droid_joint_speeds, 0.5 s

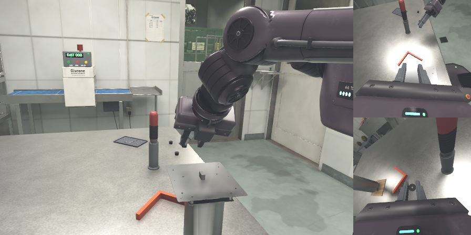R joints 18 112 -67 122 12 6 112, 429 -385 139, 71 33 -62, 5 -90 -42, 18. L joints 94 28 -91 94 -51 19 60, 505 -89 260, 0 -67 -74, -97 18 -16, 29. Torso joints 708. Base. Camera 681 396 447, -26 -93 -25, -96 27 3

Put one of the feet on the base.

[0.24, -0.09, -0.15, 0.13, 0.59, 0.30, 0.53, 1.00, -0.18, -0.12, 0.04, -0.10, 0.50, 0.05, -0.35, 0.73, -0.006, 0.000, 0.000, 0.000]
